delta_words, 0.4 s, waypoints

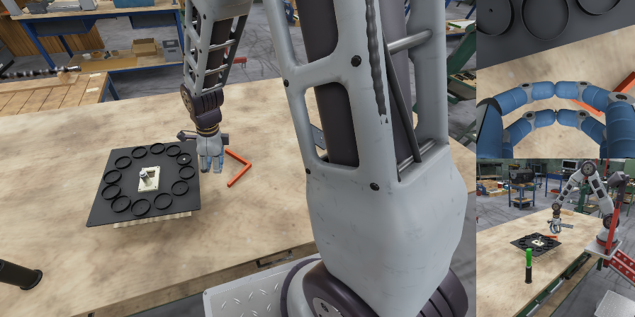R -75 496 412, 3 100 0, 7 0 100, 0, tips 19 -7 130, 18 6 130, -18 8 131, -18 -8 131. Base. Head -16 48. Camera 614, 0 74 67, 100 0 0

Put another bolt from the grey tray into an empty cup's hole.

R left 82 down 7 near 35 cw 13 tipright 2t500502499i500499499m500496497r500504497
